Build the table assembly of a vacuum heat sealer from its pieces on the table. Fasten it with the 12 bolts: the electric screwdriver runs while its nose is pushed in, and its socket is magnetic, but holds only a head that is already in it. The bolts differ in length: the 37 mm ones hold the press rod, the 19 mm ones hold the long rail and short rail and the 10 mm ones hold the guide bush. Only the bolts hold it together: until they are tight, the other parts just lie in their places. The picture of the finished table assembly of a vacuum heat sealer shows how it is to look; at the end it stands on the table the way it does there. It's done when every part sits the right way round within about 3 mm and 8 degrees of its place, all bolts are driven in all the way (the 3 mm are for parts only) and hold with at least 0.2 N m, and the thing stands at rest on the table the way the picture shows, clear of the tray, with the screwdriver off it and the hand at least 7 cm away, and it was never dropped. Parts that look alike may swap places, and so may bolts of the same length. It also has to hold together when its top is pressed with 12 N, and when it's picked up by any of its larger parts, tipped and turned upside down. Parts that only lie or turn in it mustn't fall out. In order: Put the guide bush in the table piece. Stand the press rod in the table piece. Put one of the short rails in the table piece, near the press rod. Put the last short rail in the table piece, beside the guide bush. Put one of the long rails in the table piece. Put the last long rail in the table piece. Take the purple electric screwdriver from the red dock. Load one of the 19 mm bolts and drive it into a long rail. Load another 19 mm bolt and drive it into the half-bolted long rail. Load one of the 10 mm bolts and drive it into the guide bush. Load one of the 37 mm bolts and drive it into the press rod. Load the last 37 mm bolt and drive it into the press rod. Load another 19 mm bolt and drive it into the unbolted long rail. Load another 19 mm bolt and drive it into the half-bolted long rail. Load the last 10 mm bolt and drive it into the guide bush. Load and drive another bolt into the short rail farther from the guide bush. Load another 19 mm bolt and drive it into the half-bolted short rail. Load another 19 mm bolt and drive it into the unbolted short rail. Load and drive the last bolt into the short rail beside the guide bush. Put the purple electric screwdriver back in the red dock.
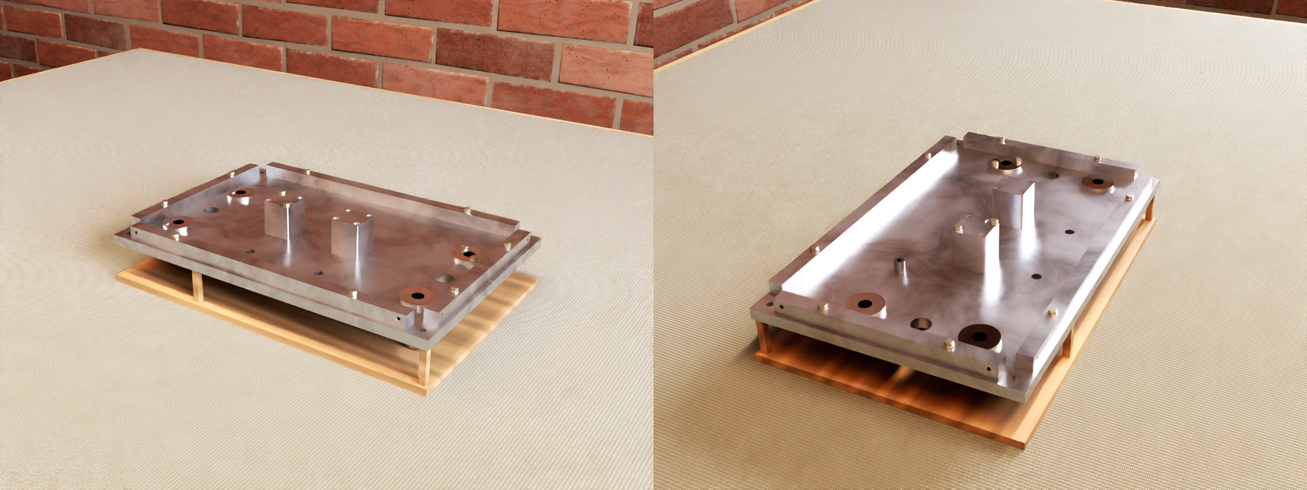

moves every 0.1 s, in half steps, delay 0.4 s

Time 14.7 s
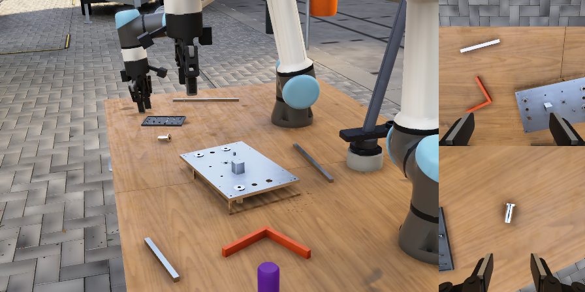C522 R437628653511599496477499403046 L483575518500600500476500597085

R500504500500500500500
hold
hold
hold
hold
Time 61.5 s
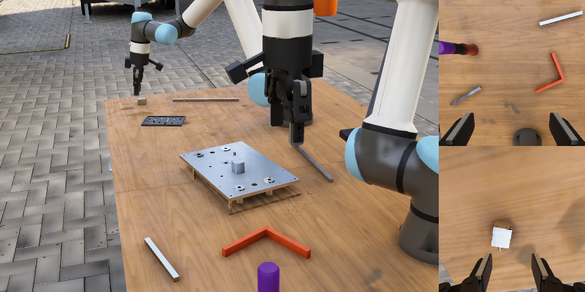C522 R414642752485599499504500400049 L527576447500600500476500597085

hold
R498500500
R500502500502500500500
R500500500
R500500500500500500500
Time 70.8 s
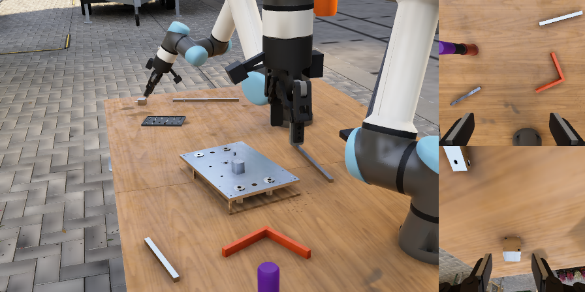C522 R424645755451587507487501401049 L527576447500600500476500597085

R488518500
R490516501
R494510501
R496506501
hold
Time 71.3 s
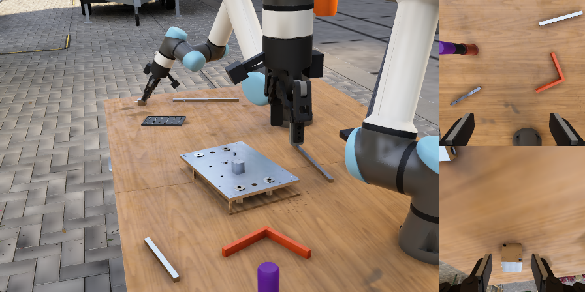C522 R421651755451587507487501401049 L527576447500600500476500597085

hold
R500500500500500500460
R500500500500500500460
R500500500500500500464
hold
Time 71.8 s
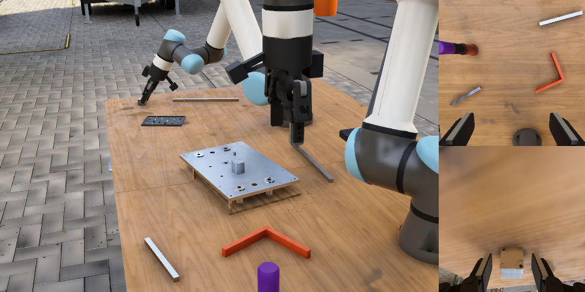C522 R420652755451587507487501401049 L527576447500600500476500597085

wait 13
R500496500
R500488500
R501472496
R503458492
R511452478503500495500
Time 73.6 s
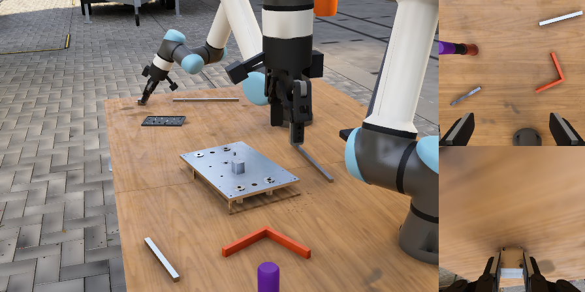C522 R420652755451587507487501401026 L527576447500600500476500597085

R521460461507498489500
R528470438510496484500
R535482416511496478500
R541490405511496476500
R543492403511494476500
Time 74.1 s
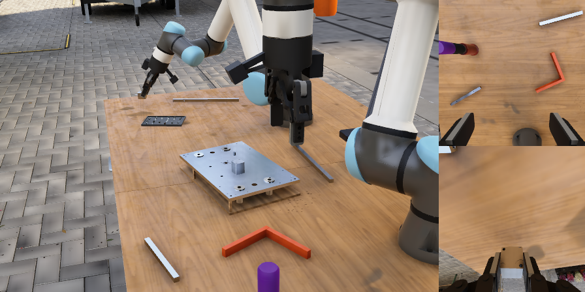C522 R421645753451587507487501401026 L527576447500600500476500597085

R547494401511492474500
R547496405511494474500
R545494403511494474500
R543494405510494472500
R545492403508494473500
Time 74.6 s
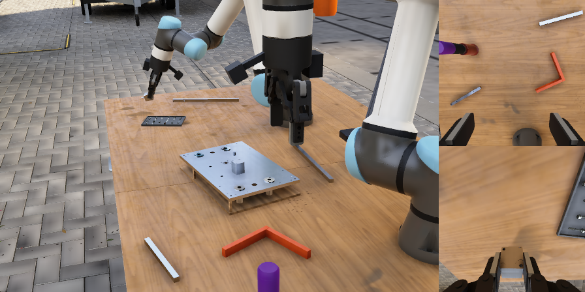C522 R432640728469594516493514401026 L527576447500600500476500597085

R545492401508494473500
R543492403509494475500
R545492403506492473500
R547494401506492473500
R545494405504494473500
